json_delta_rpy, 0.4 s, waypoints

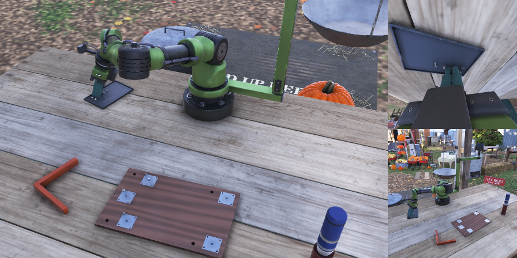R 82 -378 782, 8 -37 -93, 98 21 0, 6. Camera 966 331 1502, -72 -29 -64, -36 93 -1

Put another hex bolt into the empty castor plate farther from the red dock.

{"arm": {"position": {"x": 26.7, "y": 22.2, "z": 31.2}, "rotation": {"roll": -0.1, "pitch": 0.0, "yaw": 13.3}, "grip": 0.04}}
